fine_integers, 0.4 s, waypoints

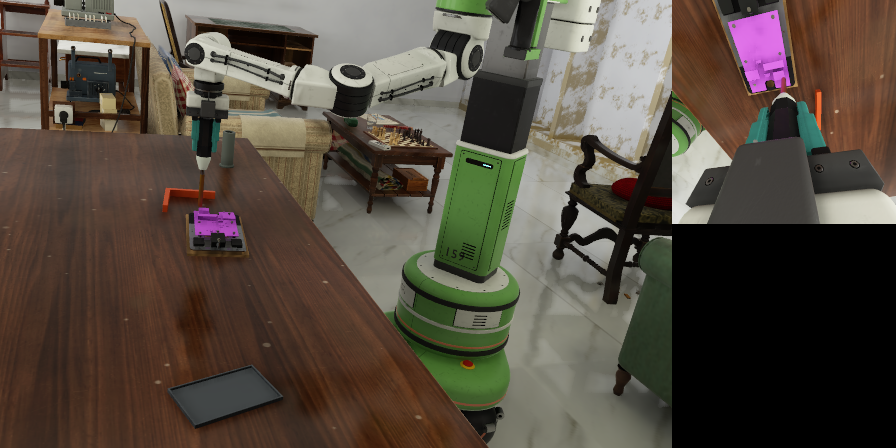R 792 -387 198, 1 0 -100, 73 -68 1, 34. Base. Camera 1898 690 629, -79 -49 -36, -56 82 13
79220,-38748,19818,28763,12446,143,3418,0,0,0

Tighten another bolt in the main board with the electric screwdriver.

78816,-39132,19423,28753,12431,257,0,0,0,0
